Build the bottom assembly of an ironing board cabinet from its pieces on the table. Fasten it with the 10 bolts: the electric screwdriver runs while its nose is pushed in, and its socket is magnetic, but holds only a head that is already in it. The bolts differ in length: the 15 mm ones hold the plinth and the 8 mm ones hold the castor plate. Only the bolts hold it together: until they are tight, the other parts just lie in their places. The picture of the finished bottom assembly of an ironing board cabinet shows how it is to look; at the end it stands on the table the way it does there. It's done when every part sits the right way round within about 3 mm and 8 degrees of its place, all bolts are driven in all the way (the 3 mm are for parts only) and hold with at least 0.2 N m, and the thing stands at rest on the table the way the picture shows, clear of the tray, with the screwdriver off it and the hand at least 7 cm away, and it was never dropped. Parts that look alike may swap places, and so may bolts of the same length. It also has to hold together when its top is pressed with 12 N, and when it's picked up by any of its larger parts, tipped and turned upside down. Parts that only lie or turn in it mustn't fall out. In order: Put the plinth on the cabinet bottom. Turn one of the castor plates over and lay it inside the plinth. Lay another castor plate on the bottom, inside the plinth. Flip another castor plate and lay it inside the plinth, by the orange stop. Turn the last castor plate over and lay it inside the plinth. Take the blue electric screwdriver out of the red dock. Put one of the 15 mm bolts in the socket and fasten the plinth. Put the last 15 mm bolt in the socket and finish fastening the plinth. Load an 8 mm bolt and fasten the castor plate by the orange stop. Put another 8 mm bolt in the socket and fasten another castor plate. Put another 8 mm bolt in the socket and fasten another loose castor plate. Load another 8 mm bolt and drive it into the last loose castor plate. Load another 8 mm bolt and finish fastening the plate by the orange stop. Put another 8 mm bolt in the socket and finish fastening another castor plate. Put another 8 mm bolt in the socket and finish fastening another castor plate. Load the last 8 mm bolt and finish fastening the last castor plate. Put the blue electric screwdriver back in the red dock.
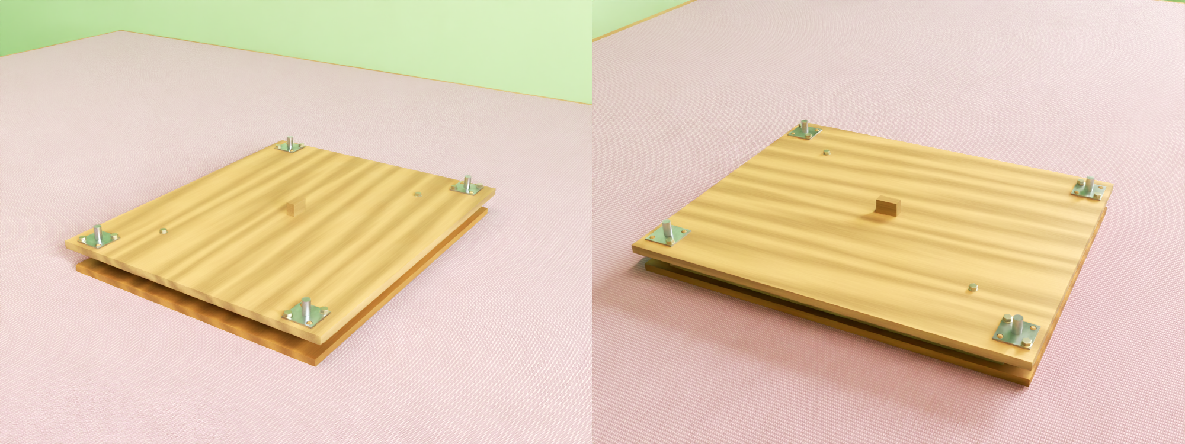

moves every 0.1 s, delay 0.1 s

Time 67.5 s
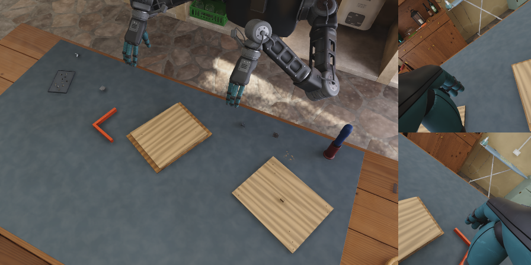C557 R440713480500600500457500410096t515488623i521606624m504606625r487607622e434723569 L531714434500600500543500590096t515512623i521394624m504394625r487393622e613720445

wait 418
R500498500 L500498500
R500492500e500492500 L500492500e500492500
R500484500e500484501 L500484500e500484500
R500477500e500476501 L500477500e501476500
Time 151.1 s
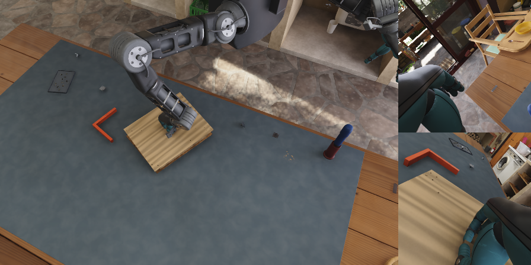C557 R463782436498600504432496573000t519538606i519556607m507545563r490543556e448654419 L654689437500600500430500571096t515512623i521394624m504394625r487393622e671695520

R500500499
R500502499
R500503499
R499502500
R499502500
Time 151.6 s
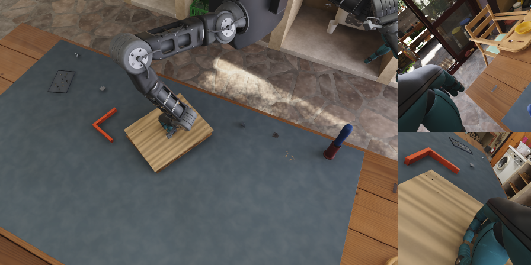C557 R463783436498600504432496573000t519538606i519556607m507545563r490543556e448655419 L654689437500600500430500571096t515512623i521394624m504394625r487393622e671695520

R500503500
R500503500
R500503500
R499503500
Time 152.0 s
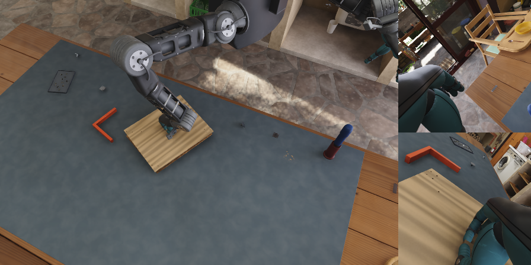C557 R463784436498600503432496573000t519538606i519556607m507545563r490543556e449656418 L654689437500600500430500571096t515512623i521394624m504394625r487393622e671695520

R499503499
R500503500
R500503500
R500503500
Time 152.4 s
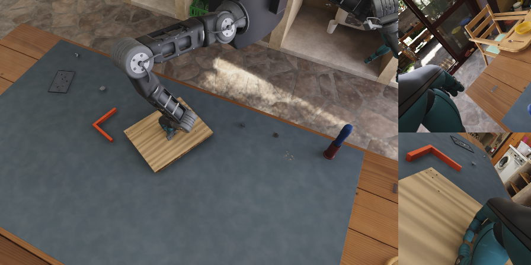C557 R462786436498600503432496573000t519538606i519557607m507545563r490543556e449657417 L654689437500600500430500571096t515512623i521394624m504394625r487393622e671695520

R500503500
R500503500
R500499500
hold
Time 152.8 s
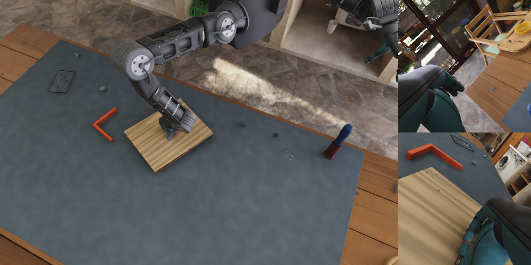C557 R462787436498600503432496573000t519538606i519557607m507545563r490543556e449658416 L654689437500600500430500571096t515512623i521394624m504394625r487393622e671695520

R500499500
hold
hold
hold
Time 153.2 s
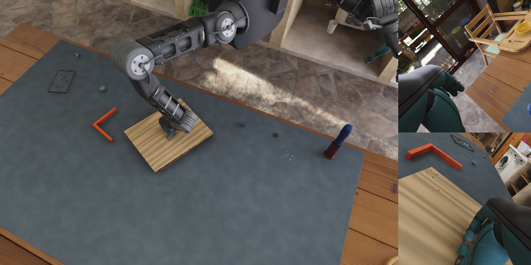C557 R463787436498600503432496573000t519538606i519557607m507545563r490543556e449658416 L654689437500600500430500571096t515512623i521394624m504394625r487393622e671695520

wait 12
Rt500515491
hold
hold
hold
hold
R499499500
R498499500
R497500500
R496500500
R497500501500499500500
R497500501
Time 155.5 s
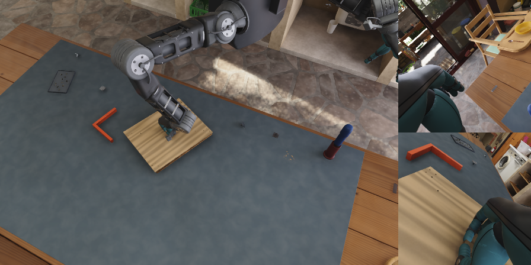C557 R462787436498600503432496573000t519538606i519557607m507545563r490543556e449658416 L654689437500600500430500571096t515512623i521394624m504394625r487393622e671695520

R500500501
R502500501500499500500
R503500500500498500500
R503501500
